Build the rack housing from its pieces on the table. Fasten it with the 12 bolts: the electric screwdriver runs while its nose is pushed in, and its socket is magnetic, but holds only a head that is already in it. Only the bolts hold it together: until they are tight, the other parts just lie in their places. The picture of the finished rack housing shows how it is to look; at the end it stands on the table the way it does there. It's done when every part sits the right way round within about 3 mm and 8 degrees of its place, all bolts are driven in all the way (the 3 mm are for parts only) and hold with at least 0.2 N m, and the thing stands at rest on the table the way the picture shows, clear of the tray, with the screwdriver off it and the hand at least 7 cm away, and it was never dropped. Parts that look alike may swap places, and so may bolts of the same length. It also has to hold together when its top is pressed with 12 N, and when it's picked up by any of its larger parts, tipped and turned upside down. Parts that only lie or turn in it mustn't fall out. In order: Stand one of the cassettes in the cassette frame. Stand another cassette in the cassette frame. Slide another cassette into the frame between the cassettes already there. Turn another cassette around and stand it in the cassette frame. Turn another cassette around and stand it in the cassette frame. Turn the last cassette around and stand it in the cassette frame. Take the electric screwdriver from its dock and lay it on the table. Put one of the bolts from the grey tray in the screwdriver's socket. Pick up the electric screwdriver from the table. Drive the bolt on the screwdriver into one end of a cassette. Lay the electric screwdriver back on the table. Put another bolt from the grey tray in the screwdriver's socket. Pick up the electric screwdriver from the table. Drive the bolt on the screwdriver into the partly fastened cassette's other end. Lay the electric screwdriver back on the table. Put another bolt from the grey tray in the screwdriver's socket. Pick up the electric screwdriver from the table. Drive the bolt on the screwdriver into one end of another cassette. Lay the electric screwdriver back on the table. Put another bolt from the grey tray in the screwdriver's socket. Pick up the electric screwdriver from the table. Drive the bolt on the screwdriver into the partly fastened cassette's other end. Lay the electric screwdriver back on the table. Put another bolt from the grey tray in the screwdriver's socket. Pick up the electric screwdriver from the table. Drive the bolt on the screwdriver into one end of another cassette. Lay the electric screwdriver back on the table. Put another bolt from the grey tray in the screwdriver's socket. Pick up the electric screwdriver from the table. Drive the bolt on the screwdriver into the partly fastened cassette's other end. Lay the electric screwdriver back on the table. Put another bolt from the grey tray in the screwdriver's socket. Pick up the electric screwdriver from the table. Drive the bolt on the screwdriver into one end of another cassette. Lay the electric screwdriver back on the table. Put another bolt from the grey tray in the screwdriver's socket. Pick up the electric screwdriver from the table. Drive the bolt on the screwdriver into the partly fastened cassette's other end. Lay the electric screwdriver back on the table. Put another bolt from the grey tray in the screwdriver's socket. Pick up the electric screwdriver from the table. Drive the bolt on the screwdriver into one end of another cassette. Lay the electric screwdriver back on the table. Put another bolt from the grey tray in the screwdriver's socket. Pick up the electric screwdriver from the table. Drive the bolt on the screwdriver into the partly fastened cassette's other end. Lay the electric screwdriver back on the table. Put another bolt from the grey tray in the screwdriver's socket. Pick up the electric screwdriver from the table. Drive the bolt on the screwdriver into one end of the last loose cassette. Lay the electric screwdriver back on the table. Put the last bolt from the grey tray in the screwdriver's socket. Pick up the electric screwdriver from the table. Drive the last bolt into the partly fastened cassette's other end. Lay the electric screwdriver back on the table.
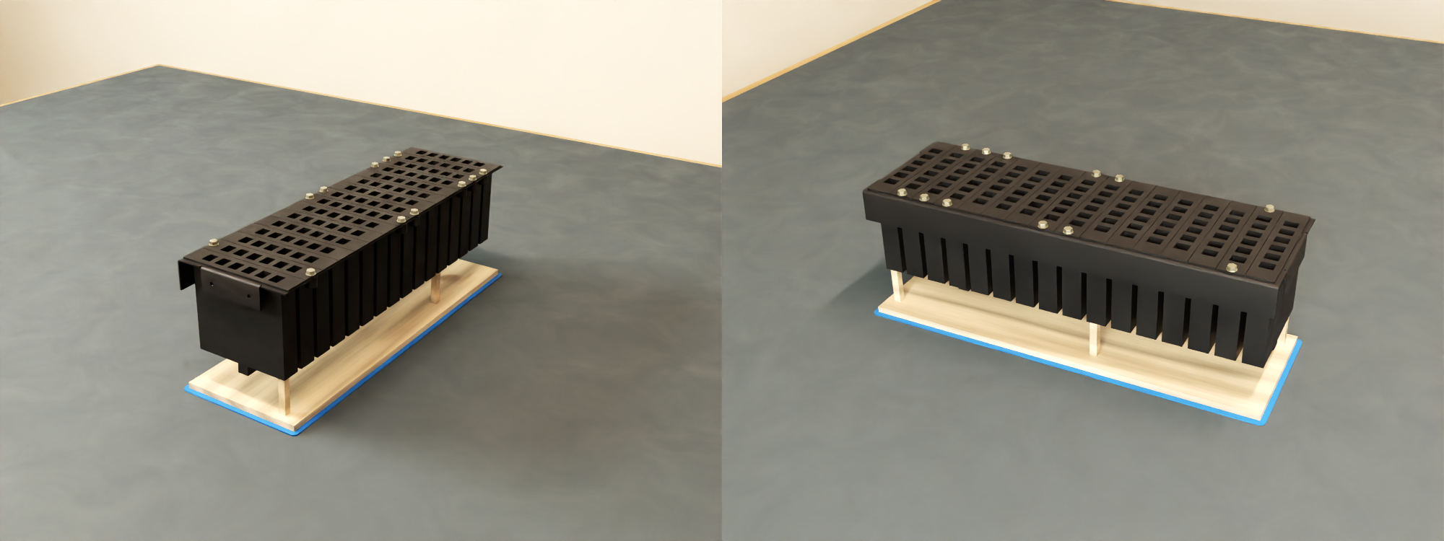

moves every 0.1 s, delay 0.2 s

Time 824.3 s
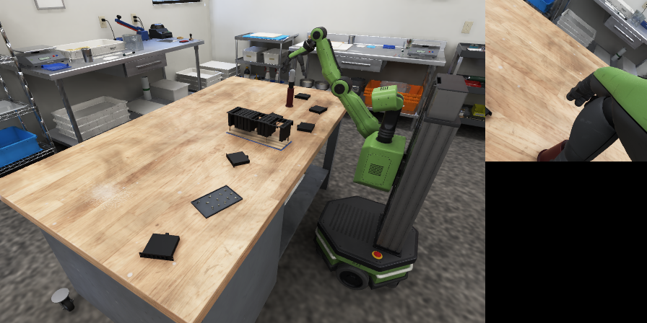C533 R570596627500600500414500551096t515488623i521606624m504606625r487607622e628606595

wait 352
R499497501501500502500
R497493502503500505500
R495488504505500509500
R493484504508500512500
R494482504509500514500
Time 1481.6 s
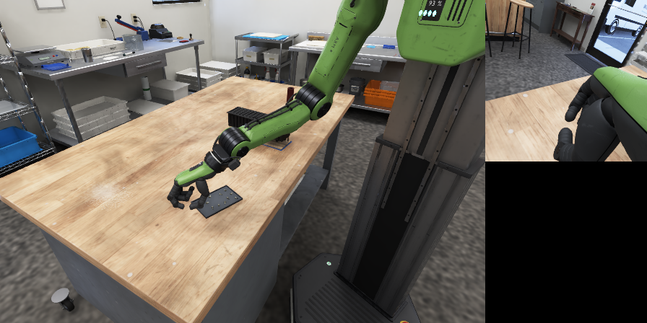C533 R461625385485594468402482492004t517533606i518560608m506544573r490540566e551571445

R496500530500505500500
R497500523500504500500
R498500514
R499499506500501500500
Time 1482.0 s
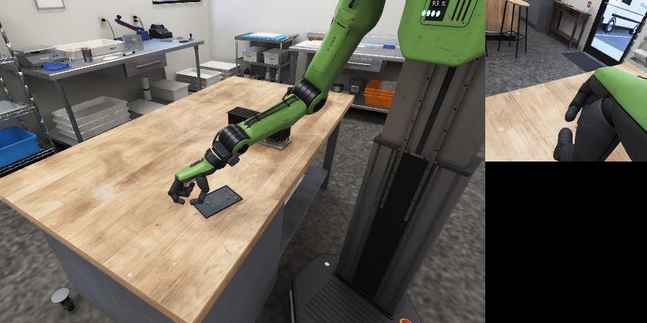C533 R460625392484593468402482496004t517533606i518560608m506544574r490540566e550568452

hold
R500500500
hold
hold
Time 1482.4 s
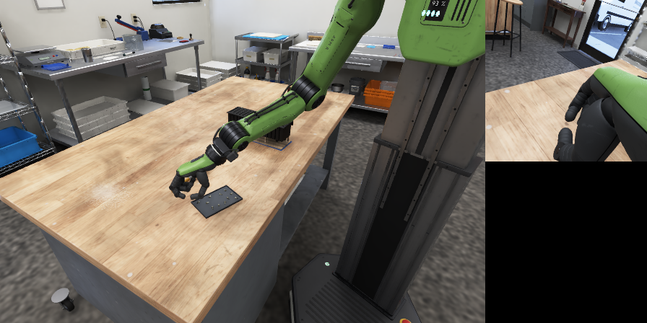C533 R460625396483593469402482499004t517533606i518560608m506544574r490540566e550568455

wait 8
R500501500
R500506500e500506500
R500515500e500515500
R500522500e500523501
R500525500e500526501
R500523499e500526501
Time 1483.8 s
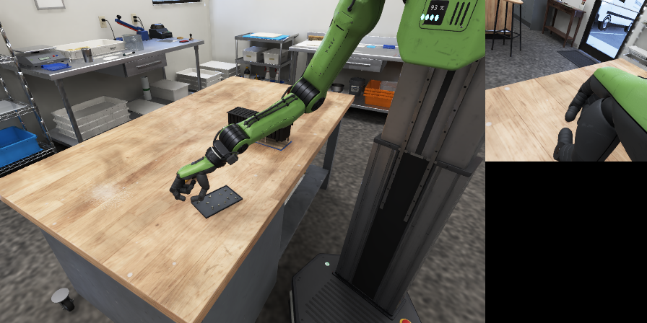C533 R460628396483594469402482499004t517533606i518560608m506544574r490540566e550570455

R500518499e500522501
R500510500
hold
hold
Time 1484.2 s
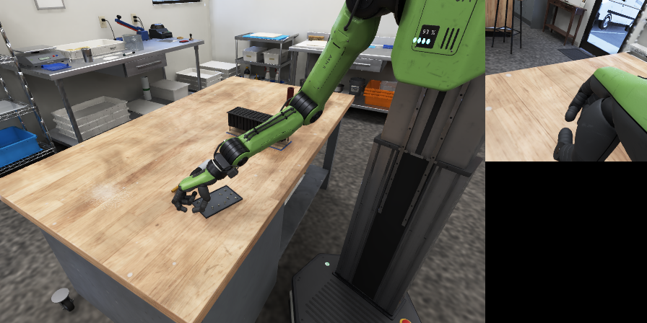C533 R459638396483593469402482499004t517533606i518560608m506544574r490540566e550581455

hold
hold
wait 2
R502499502501499500500
R507495511503498501500
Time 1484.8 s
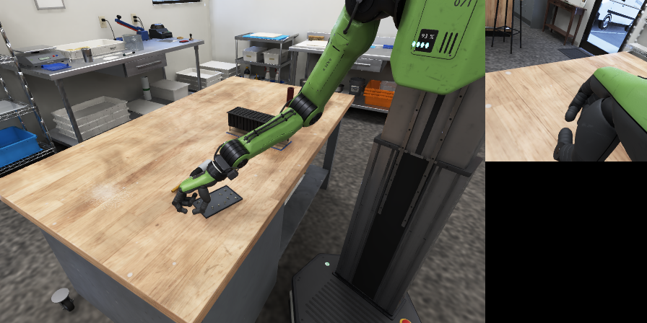C533 R459639396483593469402482499004t517533606i518560608m506544574r490540566e550581455

R513491522506496502500
R521490531509493503500
R528493536512491502500
R532500537513490500500
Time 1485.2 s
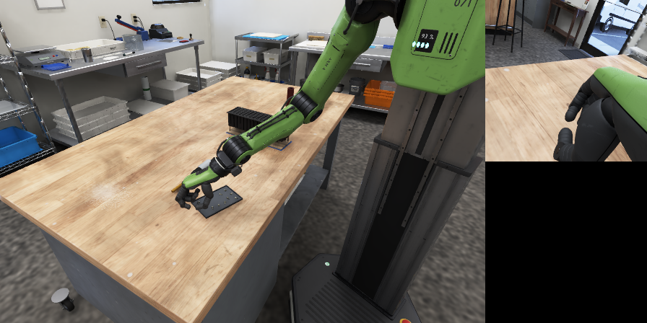C533 R462637401483595473402481495004t517533606i518560608m506544574r490540566e551580461

R531508536513490499500
R525515531511492498500
R520517525508494498500
R515516518506496498500
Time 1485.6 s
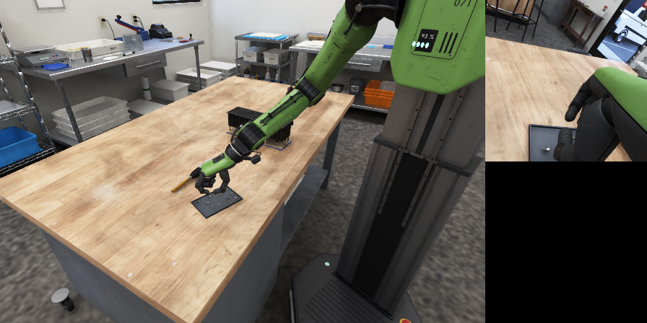C533 R475637417485598488404483477004t517533606i518560608m506544574r490540566e557572478

R511512511504498499500
R506506505502499499500
R502502501
hold
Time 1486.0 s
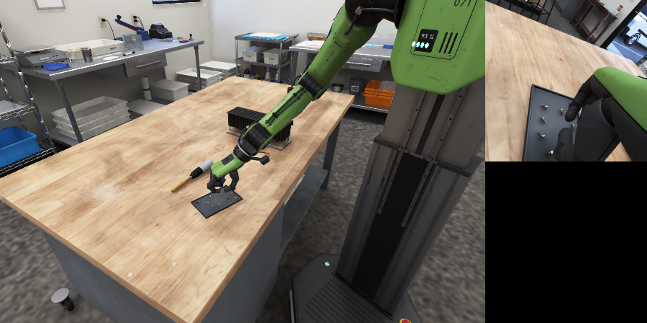C533 R482643426488599496406488469004t517533606i518560608m506544574r490540566e560569482

hold
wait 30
R500501499
R501504497
R501507495499500500500
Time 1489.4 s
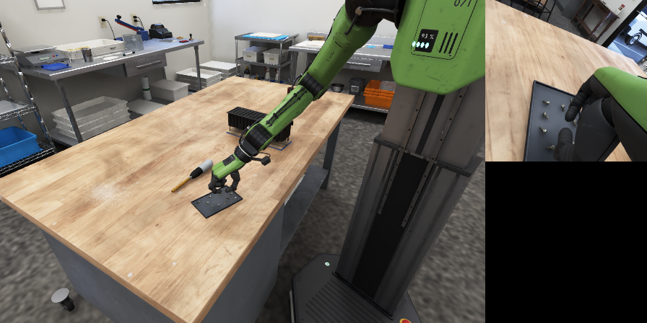C533 R482644426488599497406488469004t517533606i518560608m506544574r490540566e560569482

R502509493499501499500
R502509493
R501509493500500500500
R501510494500499500500
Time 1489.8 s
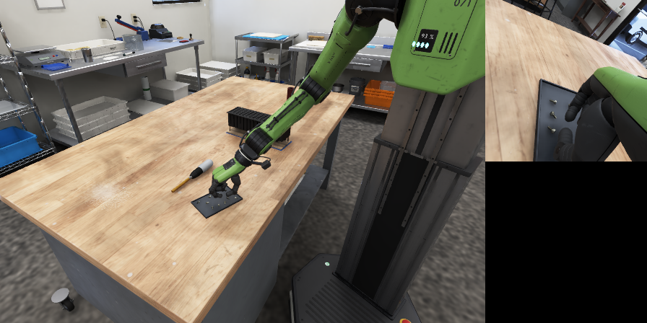C533 R483647424489599496405489470004t517533606i518560608m506544574r490540566e562572479

R501509496500499500500
R501508498
R500507499
R500505500
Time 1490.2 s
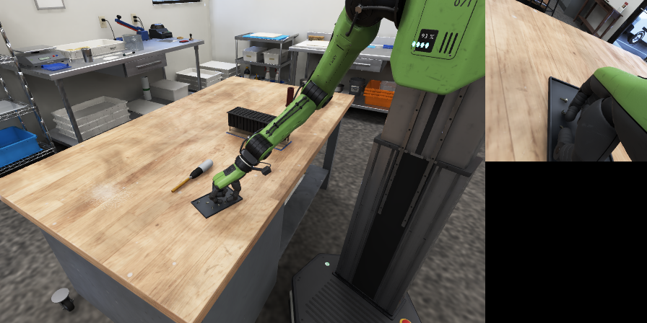C533 R483651421490599496406489469004t517533606i518560608m506544574r490540566e563575475

hold
hold
hold
Rt501498502
